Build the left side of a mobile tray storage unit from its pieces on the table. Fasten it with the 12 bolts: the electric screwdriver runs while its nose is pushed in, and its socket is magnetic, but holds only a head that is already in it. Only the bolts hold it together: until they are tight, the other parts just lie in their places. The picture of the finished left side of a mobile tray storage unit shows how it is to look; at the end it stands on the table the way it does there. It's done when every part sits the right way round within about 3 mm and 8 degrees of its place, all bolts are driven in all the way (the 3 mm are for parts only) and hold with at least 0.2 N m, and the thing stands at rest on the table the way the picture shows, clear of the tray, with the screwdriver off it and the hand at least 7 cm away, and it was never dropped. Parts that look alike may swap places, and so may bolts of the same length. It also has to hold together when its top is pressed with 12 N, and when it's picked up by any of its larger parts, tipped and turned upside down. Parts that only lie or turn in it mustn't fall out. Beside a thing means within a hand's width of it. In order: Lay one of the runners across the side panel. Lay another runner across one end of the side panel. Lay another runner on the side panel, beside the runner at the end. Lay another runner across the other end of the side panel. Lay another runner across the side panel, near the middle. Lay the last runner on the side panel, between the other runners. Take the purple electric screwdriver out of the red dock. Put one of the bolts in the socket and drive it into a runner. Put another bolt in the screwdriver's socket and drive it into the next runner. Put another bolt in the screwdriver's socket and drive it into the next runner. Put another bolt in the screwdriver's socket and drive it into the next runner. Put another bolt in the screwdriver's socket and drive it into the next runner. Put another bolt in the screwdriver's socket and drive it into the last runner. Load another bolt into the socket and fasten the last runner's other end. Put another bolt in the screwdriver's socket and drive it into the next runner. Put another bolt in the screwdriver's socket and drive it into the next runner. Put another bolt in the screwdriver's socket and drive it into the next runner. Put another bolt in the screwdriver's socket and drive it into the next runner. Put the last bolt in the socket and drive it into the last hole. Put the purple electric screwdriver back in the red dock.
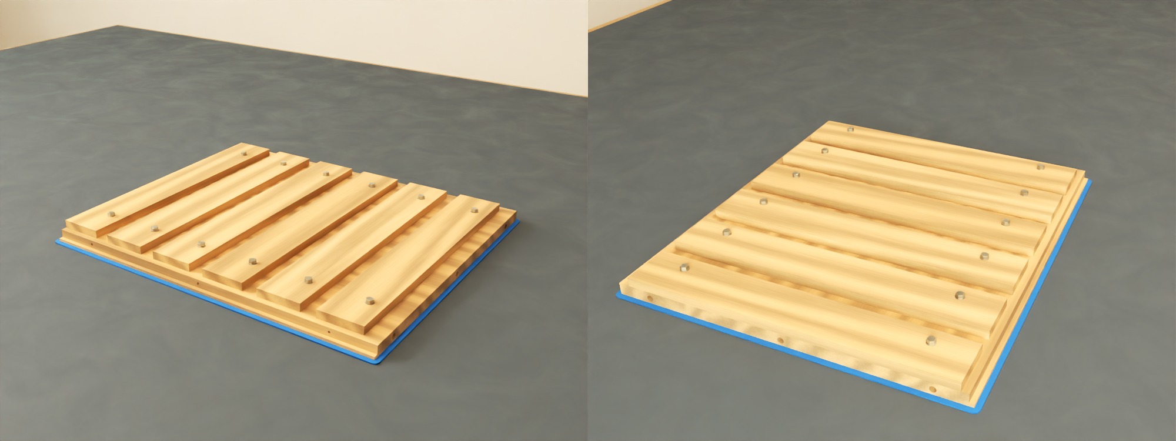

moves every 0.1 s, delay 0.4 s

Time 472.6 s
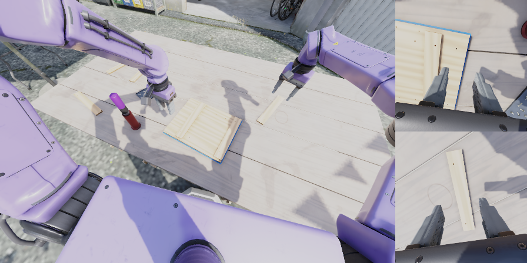C559 R595607362498600500427498568058e601544280 L465609344502600498414503550041e440502283

R499547500501500499500
R499547500
R499541499
R500533499
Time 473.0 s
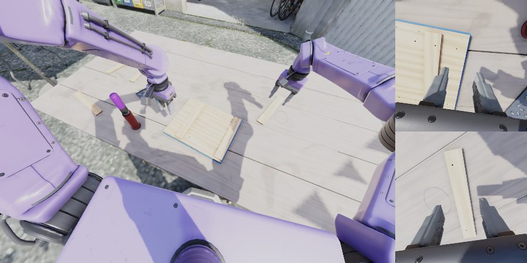C559 R595618362498600500427498568058e602548281 L465609344502600498414503550041e440502283

R500524499
R501518500
R500512500
R500507500
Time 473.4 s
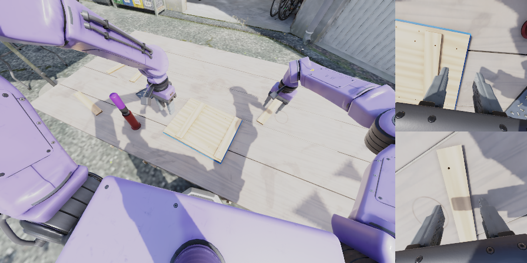C559 R595632362498600501427498568058e602555282 L465609344502600498414503550041e440502283

hold
R500501500
R500500500500500500460
R500500500500500500460
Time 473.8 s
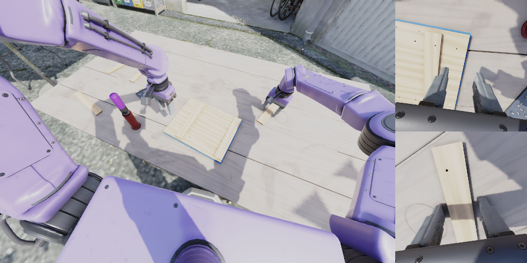C559 R595637362498600501427498568058e602557283 L465609344502600498414503550041e440502283

R500500500500500500460
R500500500500500500490
R500500500500500500490
R500500500500500500490
hold
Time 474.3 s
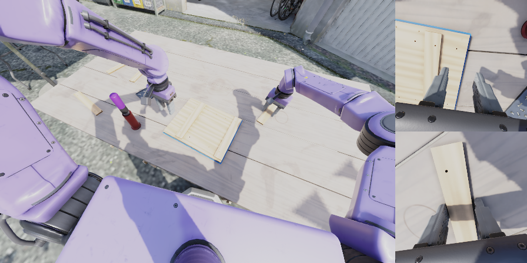C559 R595638362498600501427498568037e602558283 L465609344502600498414503550041e440502283

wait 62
R500498500
R500492500
R500485500500501500500
R498477499500503500500
R495474497500507500500
R490479495500512500500
R486488494500518500500
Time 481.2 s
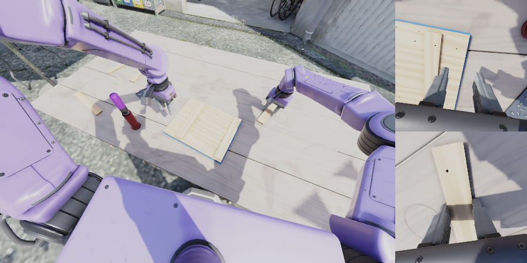C559 R595636362498600501427498568037e602557282 L465609344502600498414503550041e440502283

R483495493499521500500
R482498493500522500500
R482498493500522501500
R482498493500523501500
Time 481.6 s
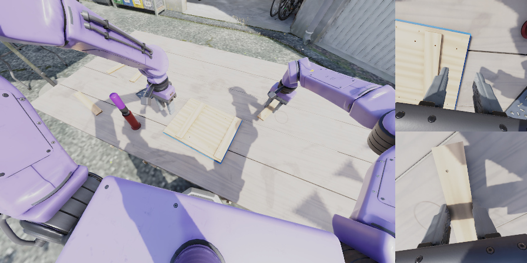C559 R592629361499600502435498576037e603552281 L465609344502600498414503550041e440502283

R482498493500523501500
R482499493500523500500e497493500
R482499493500522500500
R482498493500522500500
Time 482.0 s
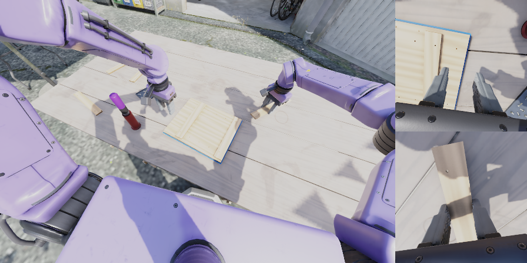C559 R586628358499600502457498590037e604551280 L465609344502600498414503550041e440502283

R482498493500522500500
R482498493500523500500
R482498493500523500500
R482498493500523500500
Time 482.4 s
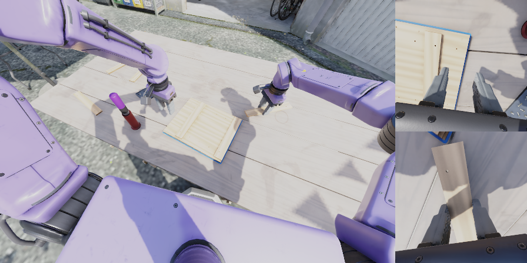C559 R580627356499600502482498598037e603548280 L465609344502600498414503550041e440501283

R482498493500522500500
R482499493499522500500
R482499493499522500500
R482498493500523500500
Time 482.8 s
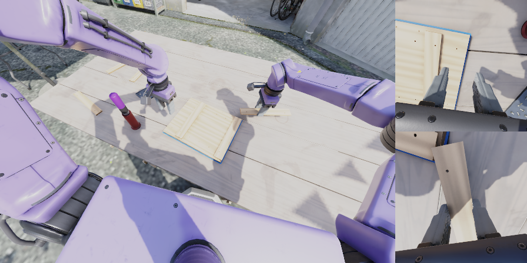C559 R574627354500600502509498600037e602547280 L465608344502600498414503550041e440501283

R482498493500523500500
R482498493500523500500
R482498493500523500500
R482498493500522500500
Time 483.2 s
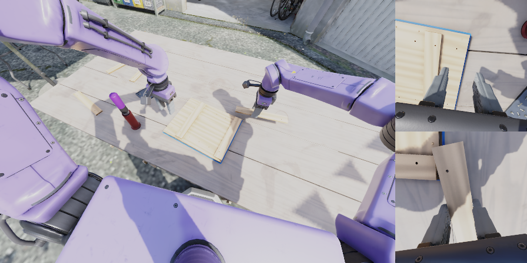C559 R567626352500600501534499594037e601546280 L465609344502600498414503550041e440501283

R482498493500522500500
R482499492500522500500
R482499492500523500500
R482499493500523500500
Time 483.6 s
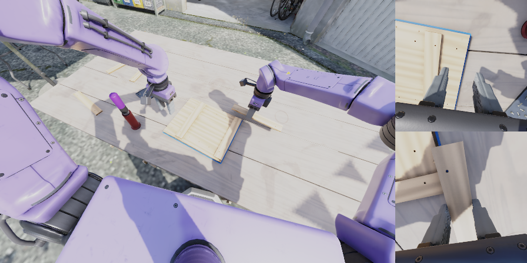C559 R561626349501600501558498581037e600545281 L465609344502600498414503550041e440501283

R482498493500523500500
R482499493500523500500
R482498493500522500500
R482498493500522501500
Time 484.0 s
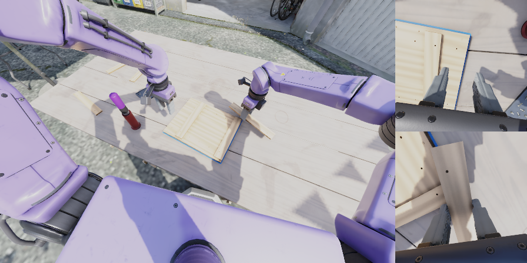C559 R555625347501600501577498563037e599544281 L465608344502600498414503550041e440501283

R482498493500522501500
R482499492500523500500
R482499492500523500500
R482498492500523500500
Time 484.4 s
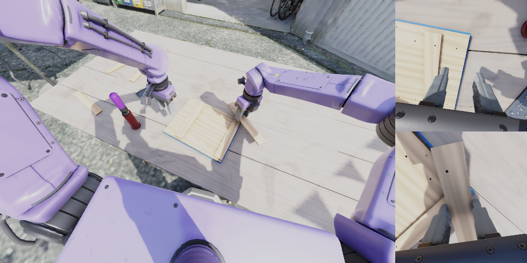C559 R549625345502600501591498541037e597543282 L465608344502600498414503550041e440501283

R482498493500523500500
R482498493500522500500
R482498493499522500500
R482498493500522500500
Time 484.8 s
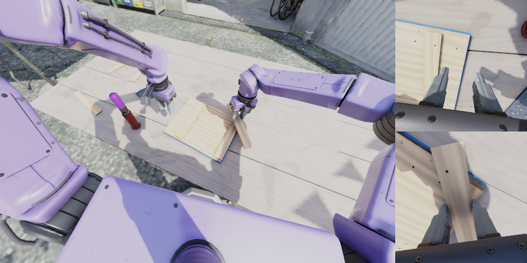C559 R543625343502600501599498515037e596542283 L465609344502600498414503550041e440501283

R483498493500523500500
R483498493500523500500
R483498493500523500500
R483500493500522501500
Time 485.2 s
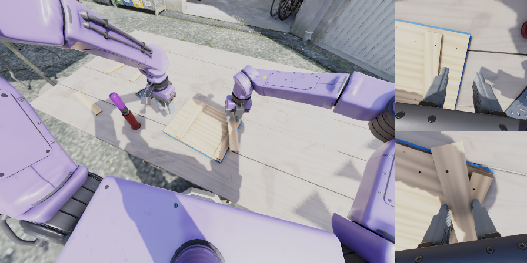C559 R537624341502600500599498489037e593542284 L465608344502600498414503550041e440501283

R485504494500519500500
R488510495500515500500
R492517497500509500500
R496522499
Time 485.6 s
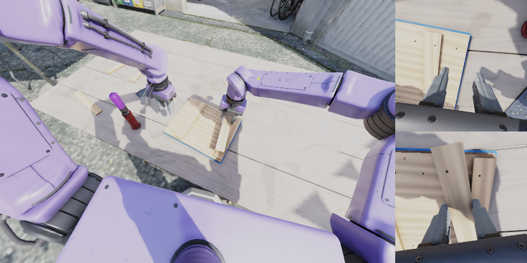C559 R531623339502600500593498463037e591541285 L465608344502600498414503550041e440501283

R499520499
R500515500
R500508499500501500500
hold
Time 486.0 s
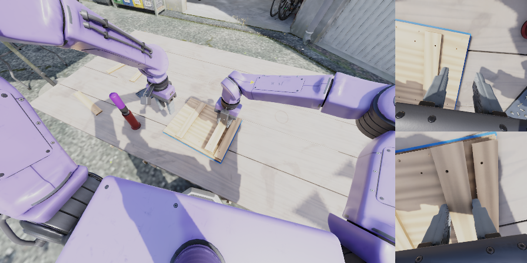C559 R528628338502600499587498451037e589544287 L465608344502600498414503550041e440501283

hold
hold
hold
hold
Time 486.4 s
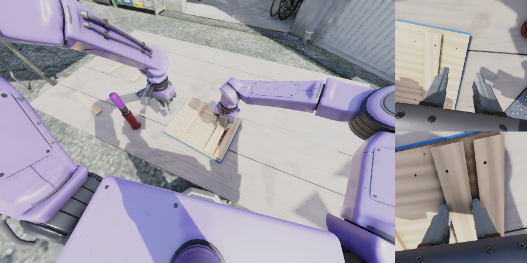C559 R528632338502600499587498450037e589546288 L465608344502600498414503550041e440501283

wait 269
R500501500498500501500
R500503500496500502500
R500505500495500502500
R500506500
R500505500
R499504500
hold
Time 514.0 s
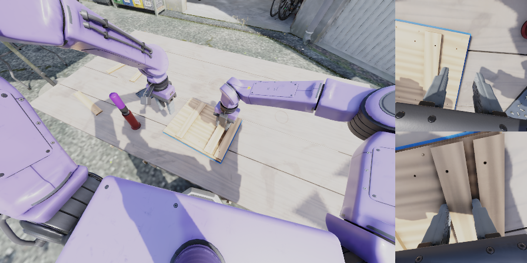C559 R528632338500600497587498450037e589547288 L465608344502600498414503550041e440501283

R500502500
R500502500
hold
hold
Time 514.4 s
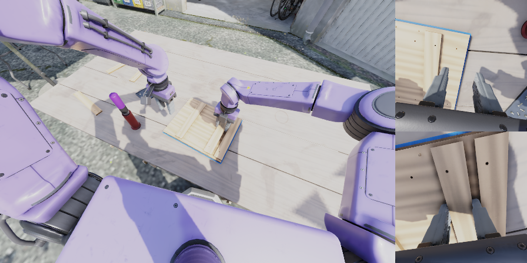C559 R528634338500600494587498450037e588548289 L465608344502600498414503550041e440501283

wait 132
R500502500500500500515
R500502500500500500504
hold
hold
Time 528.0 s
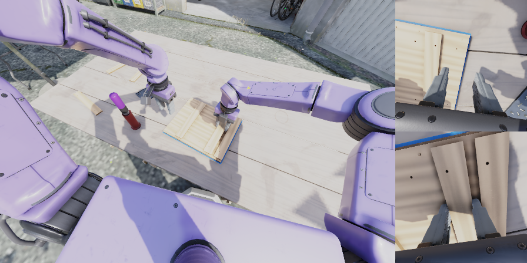C559 R528634338499600494587498450037e588548289 L465608344502600498414503550041e440501283

hold
R500499500
hold
R500497500
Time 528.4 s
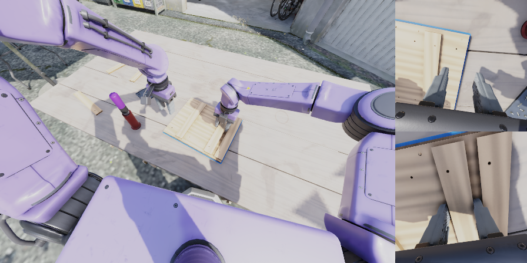C559 R528635338499600495587498450041e589548289 L465608344502600498414503550041e440501283

R500495500
R500492500
R500489500
R500482500
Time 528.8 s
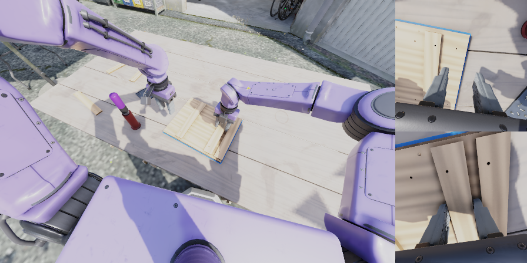C559 R528634338499600494587498450041e589548289 L465608344502600498414503550041e440501283

R500477500
R500481500
hold
hold
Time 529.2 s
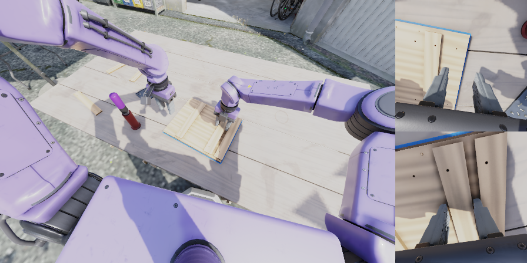C559 R528631338499600495587498450041e589546288 L465608344502600498414503550041e440501283

hold
R500500500
hold
hold
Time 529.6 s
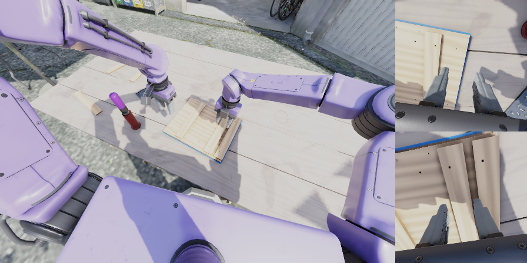C559 R528626338499600495587498450041e589544287 L465608344502600498414503550041e440501283

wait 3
R500498500e498495500 L500498500
R500493500 L500494500e500493501
R500486500e498483500 L500486500e500485501
R500478499e499477501 L500478500e500477501
R500471499e499470501 L500471500e500470501
R500465500e499465501 L500465500e501464501
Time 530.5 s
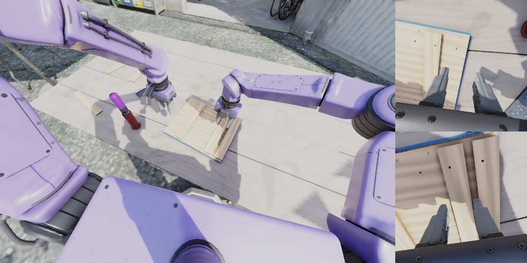C559 R528626338499600494587498450041e589544287 L465609344502600498414503550041e440501283

R500460500e499460501 L500460500e501459501
R500457500e500458501 L500457499e501455501
R500457499e501456502 L500456499e500452504
R500458500e501457503 L500458499e501450507
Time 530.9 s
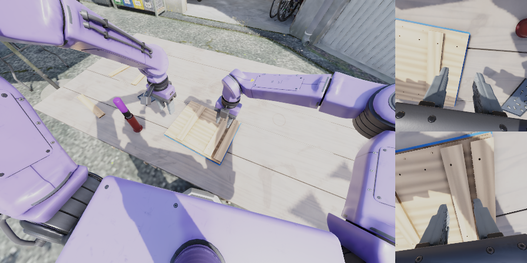C559 R528626338499600494587498450041e588543287 L465608344502600498414503550041e440501283

R500461500e502459505 L500461500e501449509
R500466500e503463506 L500466500e502450511
R500472500e503468507 L500472500e502454513
R500480500e504476507 L500480500e502461514
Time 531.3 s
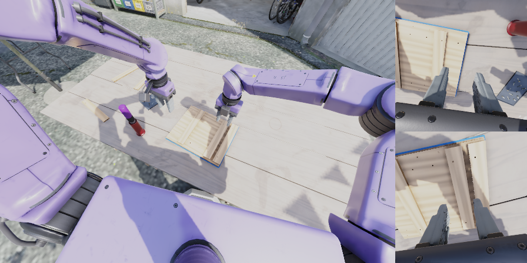C559 R528622338499600495587498450041e588539286 L465604344502600498414503550041e440500280

R500489500e503485507 L500489499e501470514
Le501479512
hold
R500500500 L500500500
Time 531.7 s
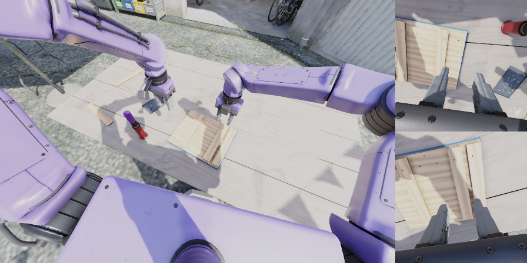C559 R528621338499600494587498450041e588539286 L465604344502600498414503550041e440500280

hold
hold
hold
hold
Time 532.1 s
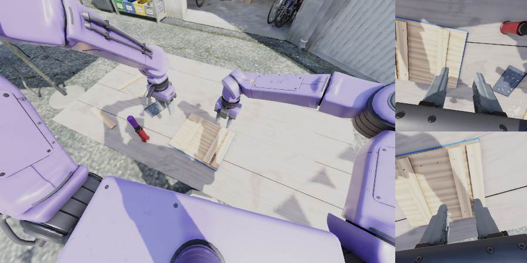C559 R528627338499600494587498450041e588543287 L465610343502600498414503550041e440502283

hold
hold
hold
hold
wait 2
